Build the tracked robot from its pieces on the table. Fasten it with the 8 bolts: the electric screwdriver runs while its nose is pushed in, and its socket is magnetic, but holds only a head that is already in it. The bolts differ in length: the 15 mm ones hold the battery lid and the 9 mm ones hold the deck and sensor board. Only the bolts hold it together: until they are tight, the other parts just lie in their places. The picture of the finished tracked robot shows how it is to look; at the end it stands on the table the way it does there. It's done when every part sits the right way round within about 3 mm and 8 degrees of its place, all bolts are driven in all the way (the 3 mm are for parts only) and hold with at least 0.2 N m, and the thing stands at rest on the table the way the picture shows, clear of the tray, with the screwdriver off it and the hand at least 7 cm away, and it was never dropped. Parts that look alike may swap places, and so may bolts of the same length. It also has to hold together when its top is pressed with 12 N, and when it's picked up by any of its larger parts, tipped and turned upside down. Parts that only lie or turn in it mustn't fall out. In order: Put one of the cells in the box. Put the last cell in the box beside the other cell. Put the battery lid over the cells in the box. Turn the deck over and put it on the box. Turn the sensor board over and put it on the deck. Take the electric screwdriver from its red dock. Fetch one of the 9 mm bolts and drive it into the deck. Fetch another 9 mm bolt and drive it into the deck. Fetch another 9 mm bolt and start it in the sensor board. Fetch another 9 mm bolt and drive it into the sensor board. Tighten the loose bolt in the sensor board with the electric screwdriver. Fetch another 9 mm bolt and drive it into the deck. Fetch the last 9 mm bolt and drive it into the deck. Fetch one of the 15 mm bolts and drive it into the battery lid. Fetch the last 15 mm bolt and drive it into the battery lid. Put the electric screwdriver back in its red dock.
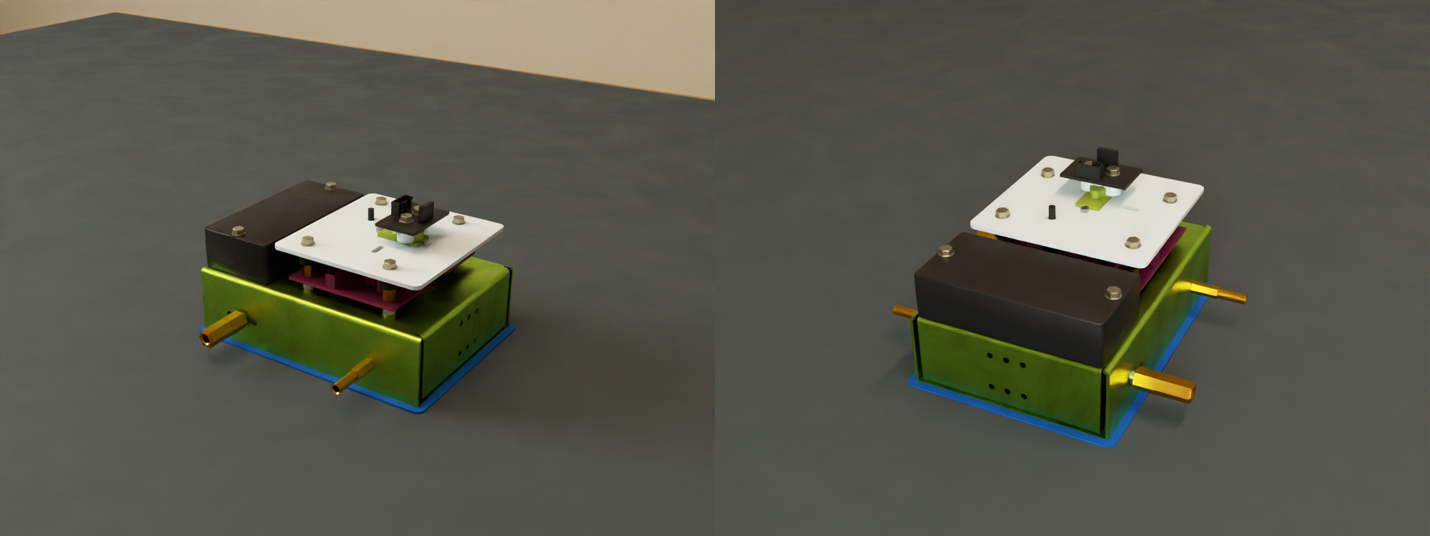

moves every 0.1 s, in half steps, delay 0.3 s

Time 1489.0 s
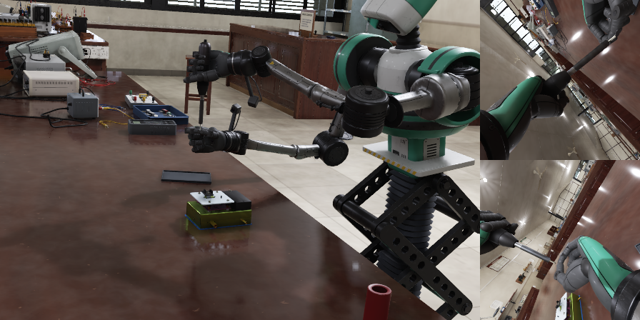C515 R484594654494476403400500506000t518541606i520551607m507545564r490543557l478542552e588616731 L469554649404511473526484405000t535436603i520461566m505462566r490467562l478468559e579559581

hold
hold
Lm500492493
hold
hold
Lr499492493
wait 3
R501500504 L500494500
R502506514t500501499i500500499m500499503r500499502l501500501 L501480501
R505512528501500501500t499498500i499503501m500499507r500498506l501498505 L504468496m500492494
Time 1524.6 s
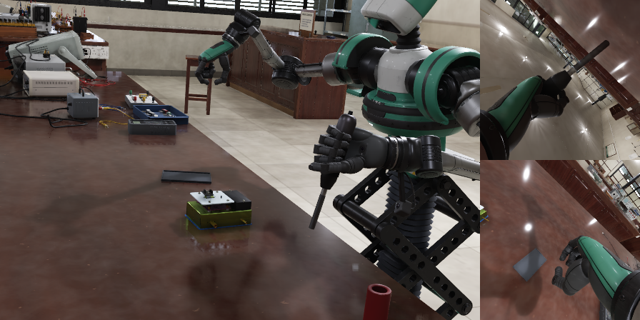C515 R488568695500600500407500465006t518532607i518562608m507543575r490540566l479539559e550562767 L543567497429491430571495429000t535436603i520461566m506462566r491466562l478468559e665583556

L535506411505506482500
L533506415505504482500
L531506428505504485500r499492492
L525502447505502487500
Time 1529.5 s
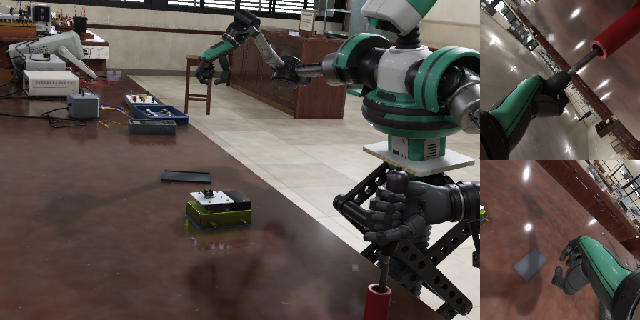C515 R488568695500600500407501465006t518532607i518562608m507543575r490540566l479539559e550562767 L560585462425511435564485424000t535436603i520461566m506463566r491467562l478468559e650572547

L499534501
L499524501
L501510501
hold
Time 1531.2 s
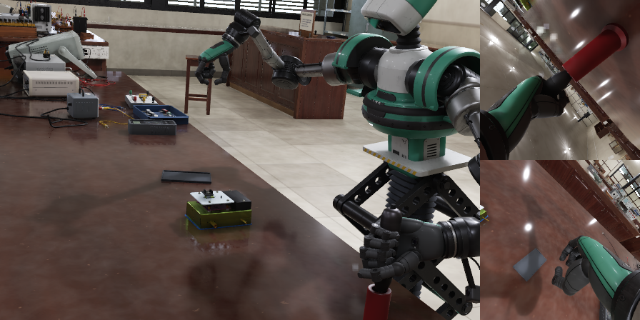C515 R488568695500600500407500465006t518532607i518562608m507543575r490540566l479539559e550562767 L560599462425511435564484425000t535436603i520461566m506462567r490467562l478468559e645577549

L501510499l500490488
L503510500r500492492
L503498500m499493493
L503496500
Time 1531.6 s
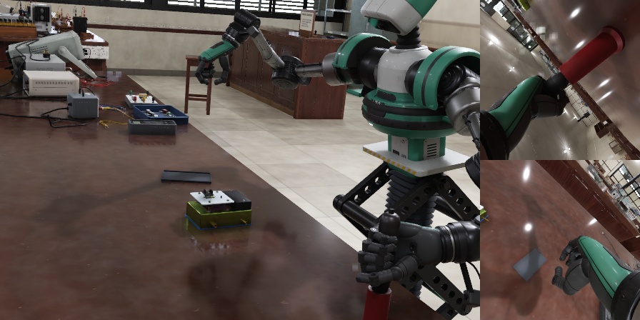C515 R488568695500600500406500465006t518532607i518562608m507543575r490540566l479539559e550561767 L559601462425511434564485425000t535436603i520461566m506462567r490467562l478468559e643578549

hold
hold
hold
hold
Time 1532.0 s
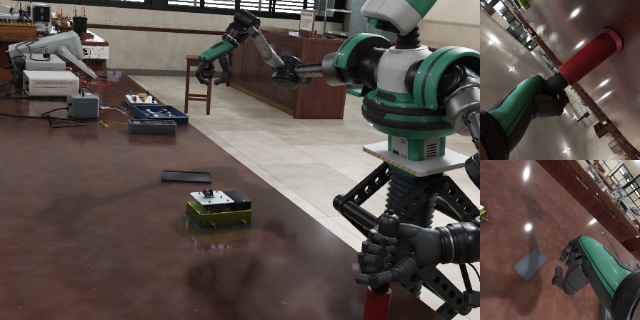C515 R488568695501600500407501465006t518532607i518562608m507543575r490540566l479539559e550562767 L559602462425511434564485425000t535436603i520461566m505463566r491467562l478468559e643578549

Ll500490489
Li500494492
hold
Lr499492493
hold
Li500494491
Lm500492494
hold
hold
hold
Ll499490489
Lr498492492
hold
hold
Lr499492492
Lm500493493
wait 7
Lr500492492
hold
hold
hold
hold
L503498500i500498498m500498498r499498498l501497498
Lt499503503i500501505m500498500
Lt497518515i500501530m500499514r499499505l500497499
Lt492543523i501477553m499478545r499491534l500498517
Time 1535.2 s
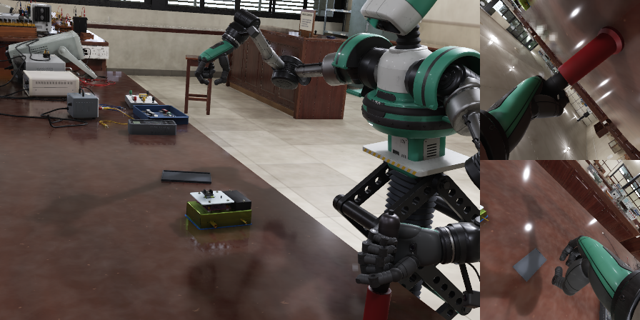C515 R488568695501600500407501465006t518532607i518562608m507543575r490540566l479539559e550562767 L559601462425511434564485425000t535436603i520461566m506463566r491467562l478468559e643578549

Lt486559519i503445553m499450555r497461555l497478542
Lt486549508i504438529m499439541r497438550l494442542
Lt488536498i499462504m499451514r497436523l492431521
L501500501499500501500t492520496i498481496r500461503l496452499
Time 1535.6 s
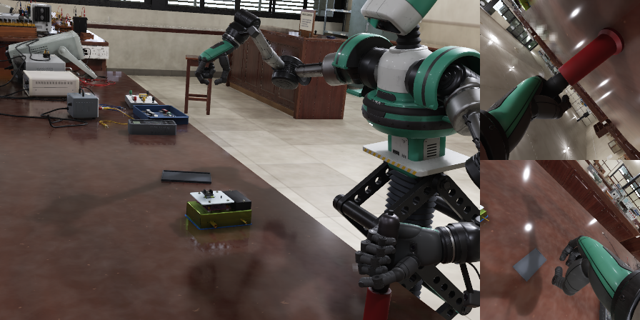C515 R488568695500600500407500464006t518532607i518562608m507543575r490540566l479539559e550562767 L560601462426511434564485425000t534454618i520462597m505462586r491467573l477468566e643578549

Li498488497m500489499l501483495
L500500500r501494499l502495497
L503500503l501497498
L515500513l500497498
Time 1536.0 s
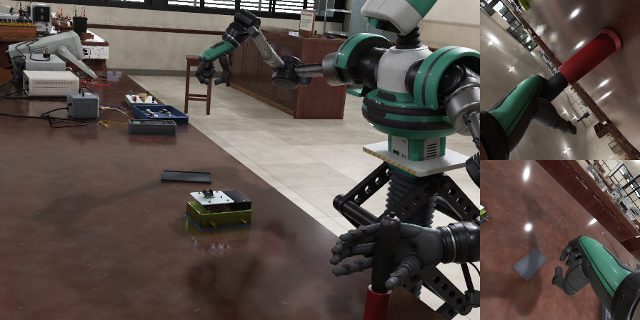C515 R488568695500600500407500464006t518532607i518562608m507543575r490540566l479539559e550562767 L560601462425511434564484425092t517508625i521404627m504398626r487399623l470402605e643578549

L530500524
L541498533
L545498537
L545498540
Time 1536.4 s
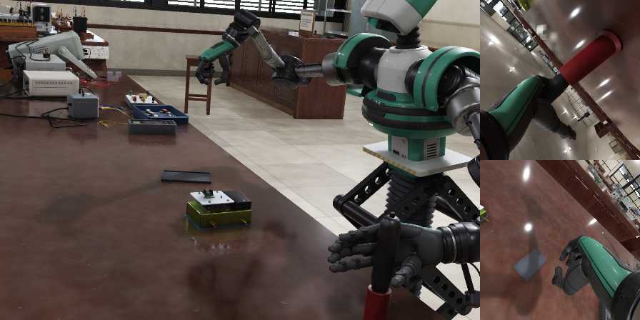C515 R488568695501600500407501465006t518532607i518562608m507543575r490540566l479539559e550562767 L561602463425510434564484425096t515512623i521394624m504394626r488393622l473399604e646579550

L542500540
L545502540
L545502537
L540500531
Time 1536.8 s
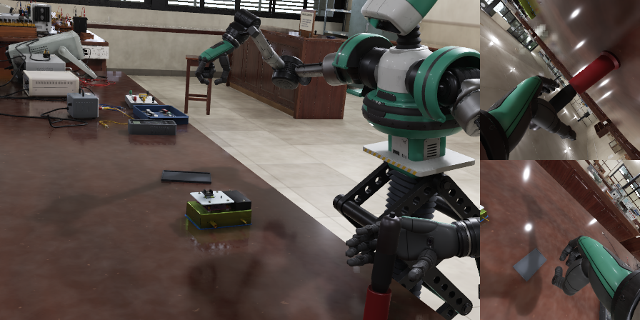C515 R488568695500600500407500464006t518532607i518562608m507543575r490540566l479539559e550562767 L571601471425510434564484425096t515512623i521394624m504394626r488393622l472398603e666581556

L527498524
L515500513
hold
hold
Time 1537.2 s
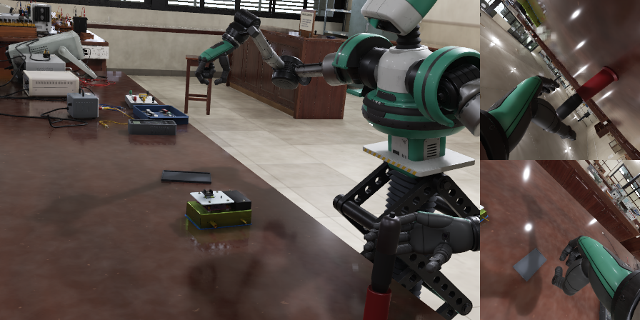C515 R488568695501600500407501465006t518532607i518562608m507543575r490540566l479539559e550562767 L579601478425510434564484425096t515512623i521394624m504394626r488393622l472398603e674583561

hold
hold
hold
hold
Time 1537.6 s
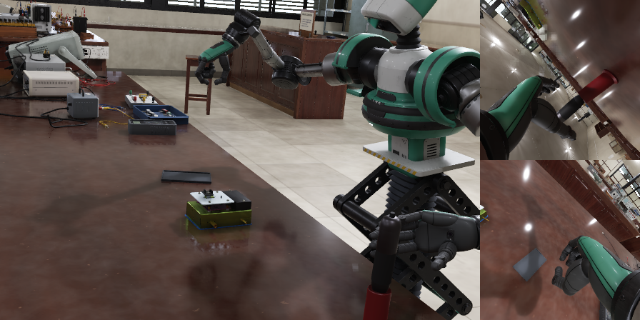C515 R488568695500600500407500465006t518532607i518562608m507543575r490540566l479539559e550562767 L581602480425510435564485425096t515512623i521394624m504394626r488393622l472398603e676583562

hold
hold
hold
hold
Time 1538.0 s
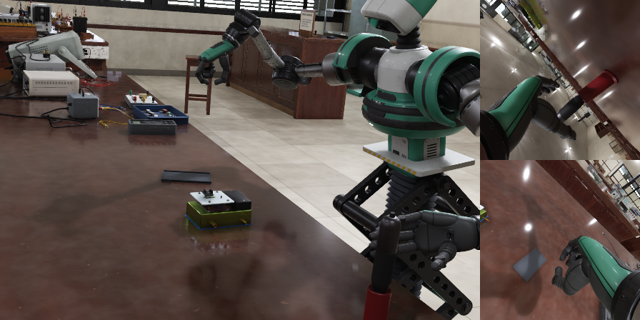C515 R488568695500600500407500465006t518532607i518562608m507543575r490540566l479539559e550562767 L581602480425510435564485425096t515512623i521394624m504394626r488393622l472397603e676583562

hold
hold
hold
hold
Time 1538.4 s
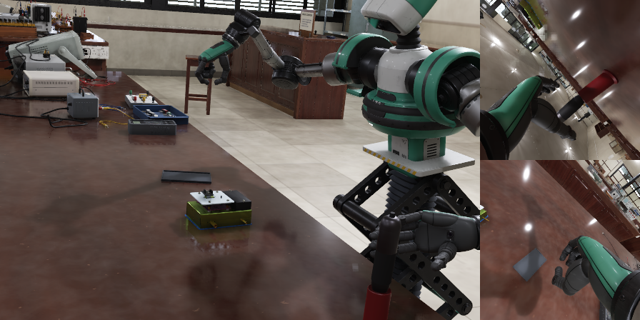C515 R488568695500600500407500465006t518532607i518562608m507543575r490540566l479539559e550562767 L581602480425510435564485425096t515512623i521394624m504394626r488393622l472397603e676583562

done
